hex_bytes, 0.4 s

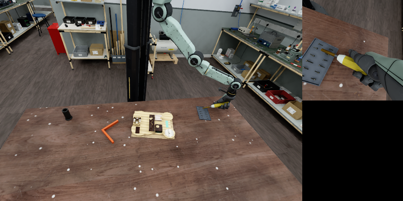R 655 793 764, -12 77 -63, 25 64 73, 0, tips 79 115 95, 28 42 88, 7 39 70, -15 37 60. Base. Camera 1592, 6 68 73, 100 -9 0

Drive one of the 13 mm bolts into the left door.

85586A7F87F777D757FFF800800800800800800800800800800800800800800800
